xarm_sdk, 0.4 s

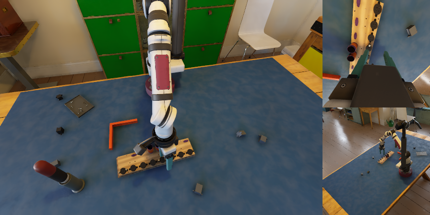R 454 -59 70, 9 0 -100, 96 26 9, 46. Camera 654 -95 614, -63 9 -77, 18 98 -3
arm.set_servo_cartesian([454.0, -59.0, 70.4, 174.8, 1.7, 105.0])
arm.set_gripper_position(488)

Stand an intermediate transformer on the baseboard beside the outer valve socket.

arm.set_servo_cartesian([472.5, -33.7, 68.7, 171.5, 15.5, 113.0])
arm.set_gripper_position(510)
